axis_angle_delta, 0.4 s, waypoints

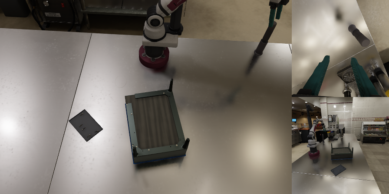R -3 552 301, 8 24 -97, -78 61 9, 52. Camera 981 36 1108, -54 -5 -84, -8 100 0

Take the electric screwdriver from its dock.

position: -8.5 1.8 -7.6; rotation: 0.30 -0.45 0.84 20.1
